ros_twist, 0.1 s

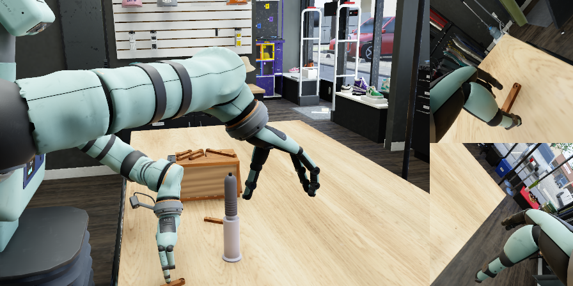R 544 -330 296, 0 0 -100, 100 0 0, 81, tips 13 -10 103, 18 89 104, 3 89 105. L 371 -97 36, 0 0 -100, 2 100 0, 37, tips 12 -5 105, 12 -73 105, 5 -37 62. Base. Camera 348 -906 543, 16 95 -27, 98 -18 -3

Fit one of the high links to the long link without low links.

right_twist: {linear: {x: 0.000, y: 0.000, z: 0.000}, angular: {x: 0.00, y: 0.00, z: 0.00}}
right_gripper: {position: 0.081}
right_thumb: {thumb_x: 0.000, thumb_y: 0.000, thumb_z: 0.000}
right_index: {index_x: 0.000, index_y: 0.000, index_z: 0.000}
right_middle: {middle_x: 0.000, middle_y: 0.000, middle_z: 0.000}
left_twist: {linear: {x: 0.002, y: -0.008, z: -0.004}, angular: {x: 0.01, y: 0.00, z: -0.70}}
left_gripper: {position: 0.042}
left_thumb: {thumb_x: 0.000, thumb_y: 0.012, thumb_z: 0.000}
left_index: {index_x: 0.000, index_y: -0.010, index_z: 0.000}
left_middle: {middle_x: 0.000, middle_y: 0.000, middle_z: 0.000}
cmd_vel: {linear: {x: 0.000, y: 0.000}, angular: {z: 0.00}}
